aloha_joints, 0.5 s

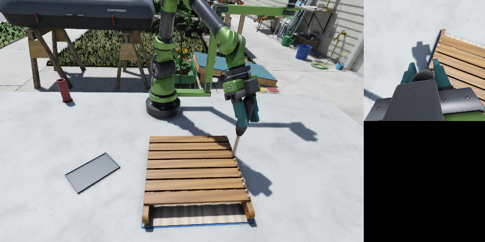R joints -34 6 0 112 -13 34 -2, 390 251 218, 47 27 -84, 50 -86 0, 38. Camera 838 10 551, -80 8 -60, 7 100 5
[-0.591, 0.103, 0.000, 1.952, -0.228, 0.601, -0.041, 0.40]

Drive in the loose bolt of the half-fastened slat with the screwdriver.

[-0.591, 0.111, -0.001, 1.961, -0.229, 0.591, -0.034, 0.00]
